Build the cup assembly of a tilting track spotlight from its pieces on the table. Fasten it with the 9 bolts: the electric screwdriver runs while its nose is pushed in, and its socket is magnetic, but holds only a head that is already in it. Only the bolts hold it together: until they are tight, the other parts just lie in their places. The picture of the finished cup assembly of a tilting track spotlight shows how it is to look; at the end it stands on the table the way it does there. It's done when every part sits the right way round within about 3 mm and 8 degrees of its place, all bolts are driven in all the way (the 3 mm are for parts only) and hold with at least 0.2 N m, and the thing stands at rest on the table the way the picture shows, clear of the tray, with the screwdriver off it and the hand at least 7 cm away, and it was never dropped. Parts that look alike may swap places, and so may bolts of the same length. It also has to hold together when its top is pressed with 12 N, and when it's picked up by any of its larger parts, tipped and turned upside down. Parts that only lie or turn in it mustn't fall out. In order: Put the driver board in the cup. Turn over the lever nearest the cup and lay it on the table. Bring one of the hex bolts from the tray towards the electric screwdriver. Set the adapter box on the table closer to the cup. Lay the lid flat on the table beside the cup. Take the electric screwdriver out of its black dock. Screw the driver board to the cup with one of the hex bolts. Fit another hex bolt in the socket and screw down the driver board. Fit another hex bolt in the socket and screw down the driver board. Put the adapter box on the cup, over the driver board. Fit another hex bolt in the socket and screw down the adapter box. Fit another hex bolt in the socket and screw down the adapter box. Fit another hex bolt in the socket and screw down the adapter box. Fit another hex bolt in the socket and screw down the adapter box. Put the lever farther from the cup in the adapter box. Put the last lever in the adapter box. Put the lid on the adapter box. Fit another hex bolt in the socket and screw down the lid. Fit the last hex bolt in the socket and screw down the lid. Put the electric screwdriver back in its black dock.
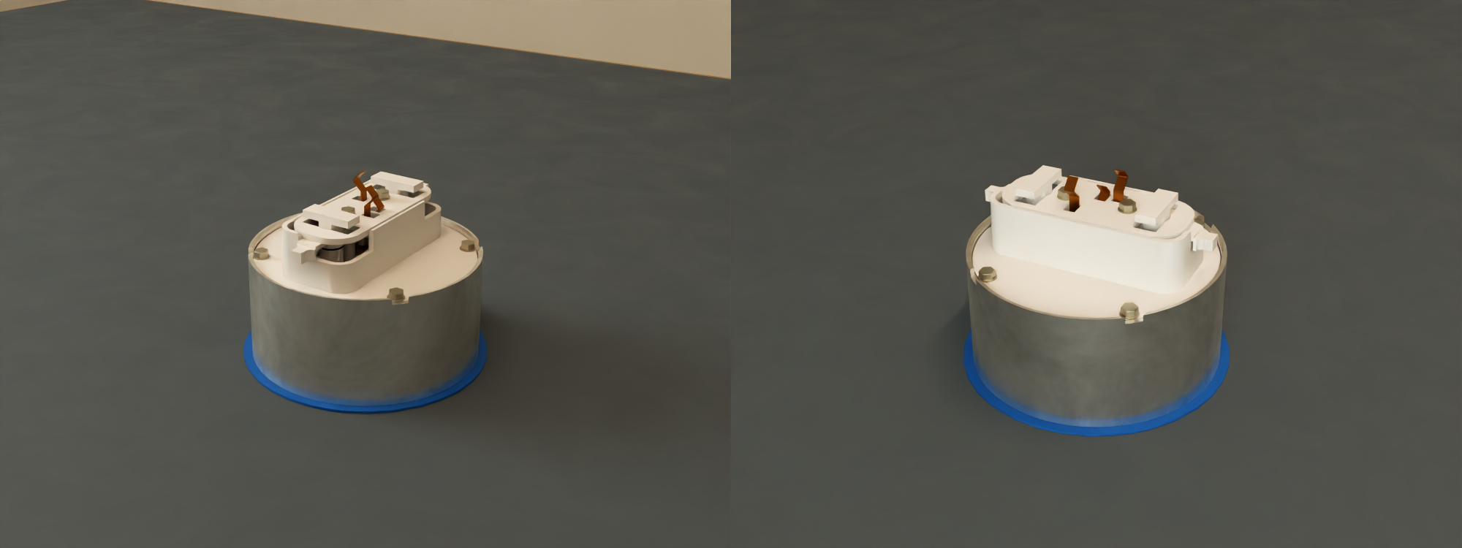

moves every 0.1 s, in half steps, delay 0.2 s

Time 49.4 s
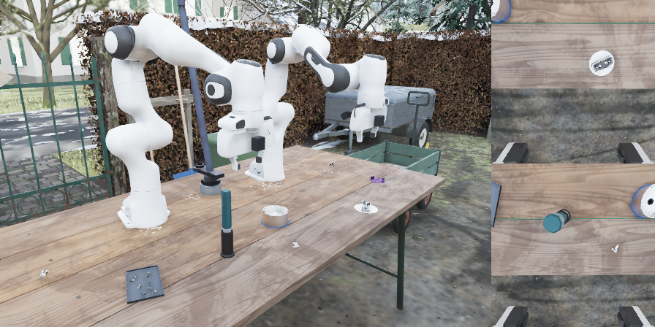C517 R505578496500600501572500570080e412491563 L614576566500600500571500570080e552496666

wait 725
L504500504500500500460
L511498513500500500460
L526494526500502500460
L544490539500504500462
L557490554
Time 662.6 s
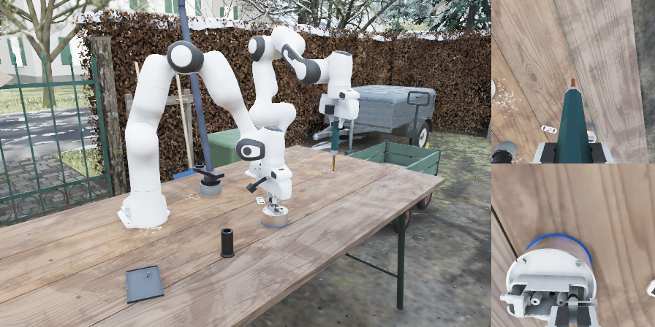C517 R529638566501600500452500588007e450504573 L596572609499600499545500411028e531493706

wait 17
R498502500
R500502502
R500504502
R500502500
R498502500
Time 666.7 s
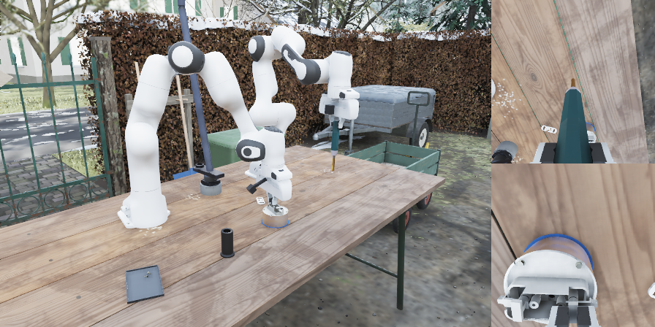C517 R529639566500600500452500588009e450504573 L596572609499600499545500411028e531493706

hold
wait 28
R502496500
R500490502
R500484506500494500500
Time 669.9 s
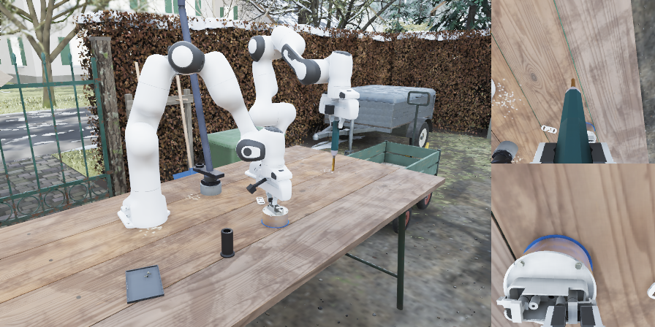C517 R528639566500600500452500588013e450504573 L596572609499600499545500411028e531493706

R497480514500488500526
R496480528500476500500
R493486542500464500500
R491498554500452500500
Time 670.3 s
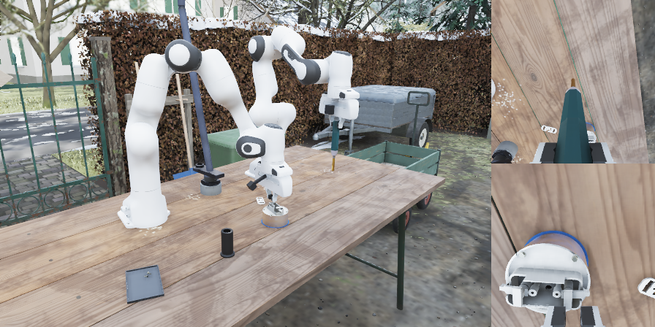C517 R528635569500600500444500583020e447502573 L596572609499600499545500411028e531493706

R486510561500442500500
R482516567500436500500
R478520571500434500500
R476522571500434502500
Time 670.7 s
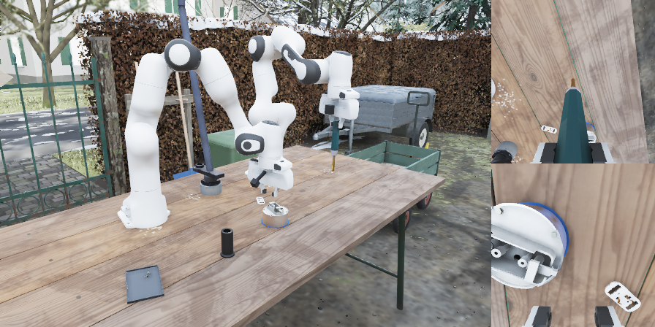C517 R525636582500600500415500553039e446502574 L596572609499600499545500411028e531493706

R474524569500436502500
R478524559502444500500
R483528549502454500500e513512521
R488532533500466500500
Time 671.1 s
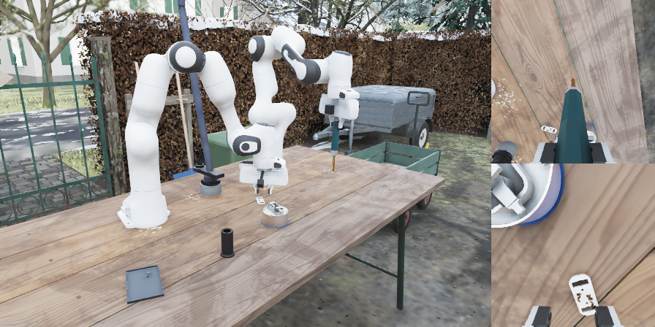C517 R520641596500600500400500508039e448503577 L596572609499600499545500411028e531493706

R489532523500478500500
R493528510500490500500
R498524504
hold
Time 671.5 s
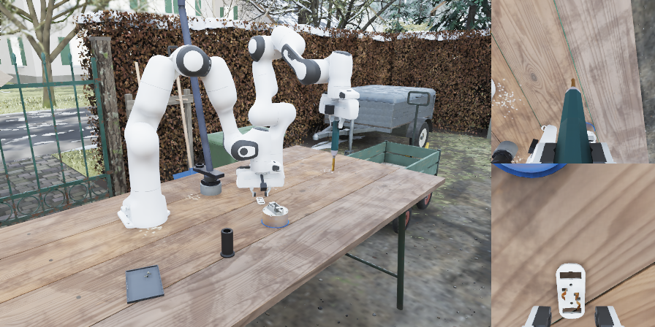C517 R517648602499600499401499489039e452507581 L596572609499600499545500411028e531493706

hold
hold
hold
R500502500
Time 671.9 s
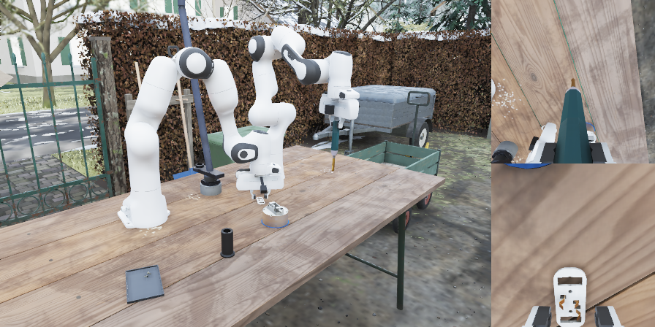C517 R518649602499600499401499489039e453508581 L596572609499600499545500411028e531493706

hold
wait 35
R500504500
R502508500
R502512498500498500500
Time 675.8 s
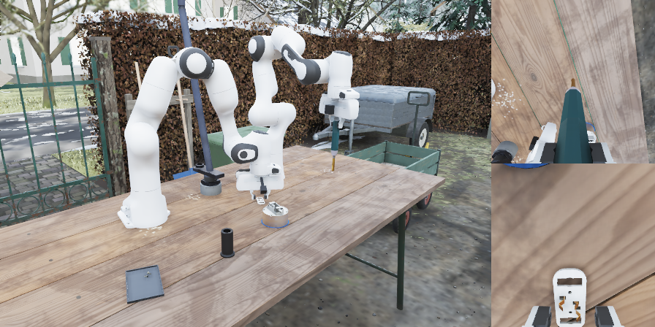C517 R518650602500600500401499489039e453508582 L596572609499600499545500411028e531493706

R502512498
R502510498
hold
R500502500
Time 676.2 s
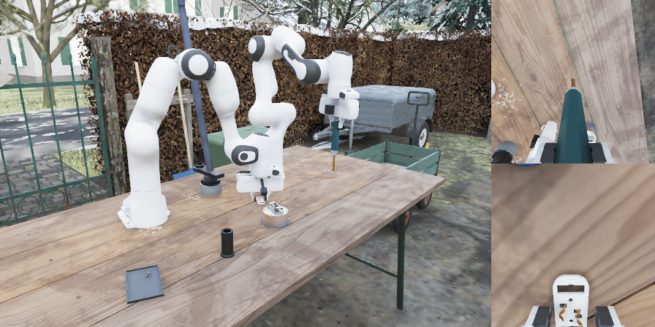C517 R518652602499600499401499488039e455510582 L596572609499600499545500411028e531493706

R498500500500500500461
hold
R500500500
hold
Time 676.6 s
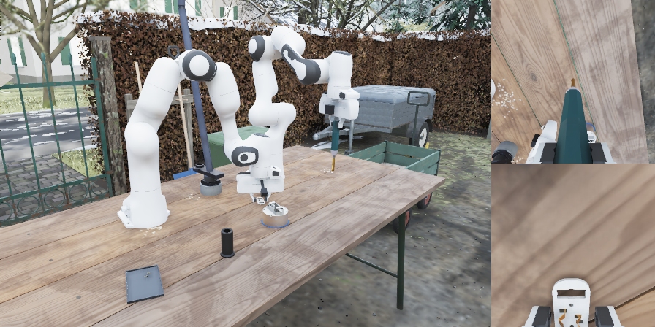C517 R518652601499600499401499488039e456510582 L596572609499600499545500411028e531493706

hold
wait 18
R500498500
R502492500
R502478498
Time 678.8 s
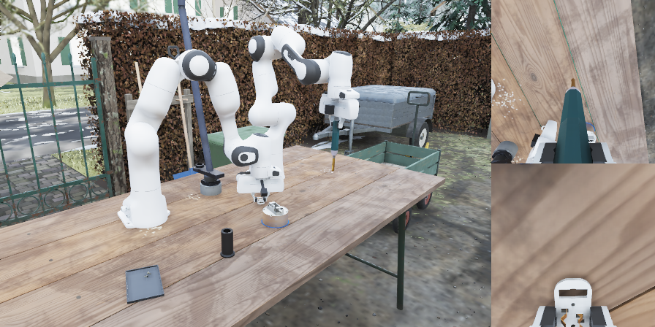C517 R518652601499600499401499488028e455510582 L596572609499600499545500411028e531493706

R504460494500498500500
R507444484502496498500
R512434473502494498500
R517428459500490498500
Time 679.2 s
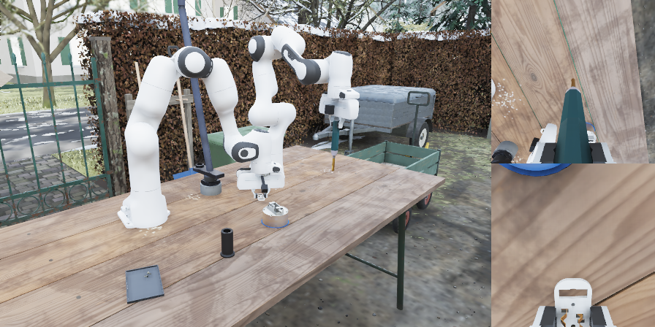C517 R519645600500600500401500486028e450505579 L596572609499600499545500411028e531493706

R525428445500486498500
R532436430502484498500
R535448418502482498500
R531466412500482496500
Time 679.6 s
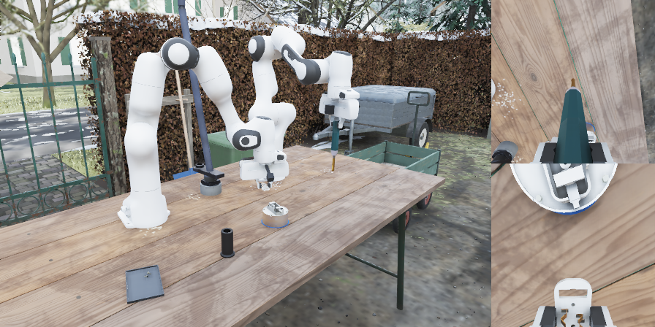C517 R524630588502600501403502476028e441499571 L596572609499600499545500411028e531493706

R524488407500482494500
R517512413500482494500
R515530425500484496500
R509538444500488496500
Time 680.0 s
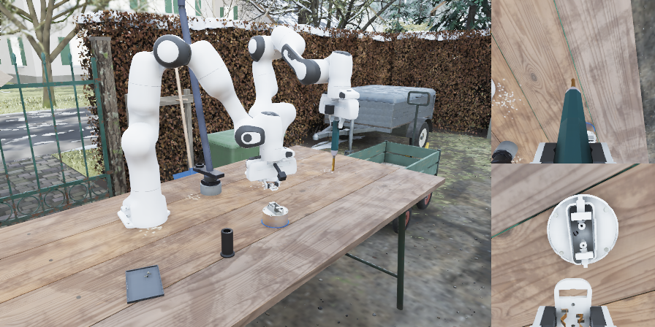C517 R529626569505600503407506463028e441498566 L596572609499600499545500411028e531493706

R506538464500494498500
R503532484498498498500e526514504
R500524496
R500512500
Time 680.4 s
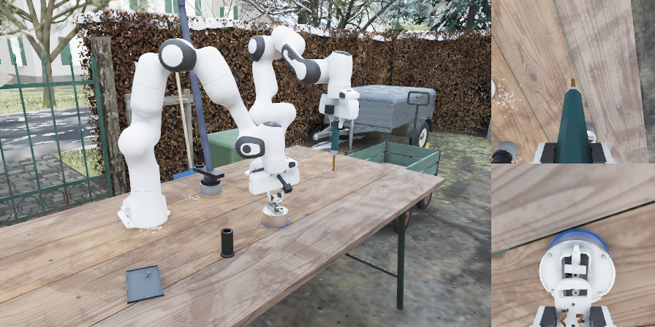C517 R531634561507600504410508457028e447502564 L596572609499600499545500411028e531493706

R500506500500500500500
R500500502
hold
hold
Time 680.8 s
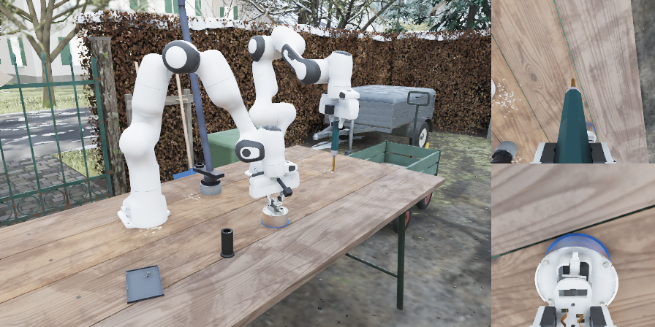C517 R531636561507600503410508457028e449503564 L596572609499600499545500411028e531493706

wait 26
R500502500
R500504498
R500508498
R500508500
R500508500
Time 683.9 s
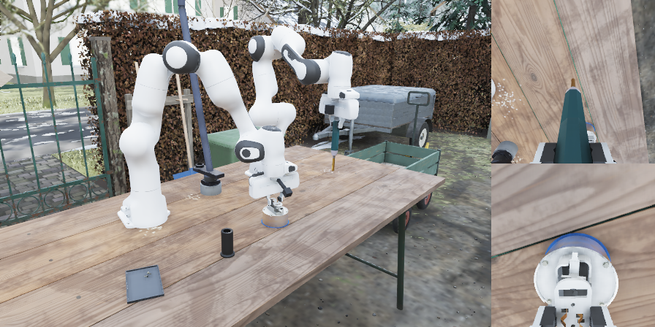C517 R531637560507600503410508457028e449503564 L596572609499600499545500411028e531493706

hold
R500504498
R500504498
R498506498
